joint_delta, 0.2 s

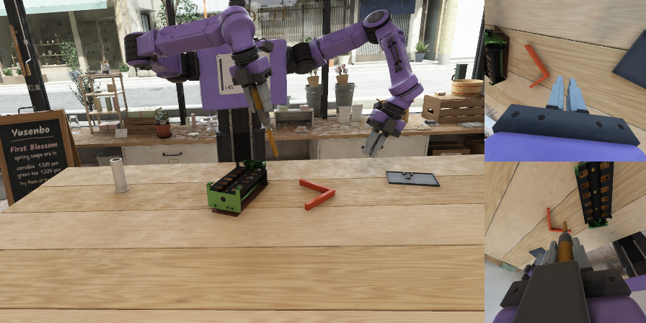R joints 106 23 88 79 -33 -104 131, 533 -17 297, -6 27 -96, -68 -72 -15, 30. L joints 133 55 18 95 -15 -66 2, 489 327 119, -5 -44 -90, 24 87 -44, 12. Torso joints 724. Base. Camera 1412 -186 475, -93 12 -35, 14 99 -6

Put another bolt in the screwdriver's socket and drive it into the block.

R515509488510501466473470 L498527515500427486356500 B500500500
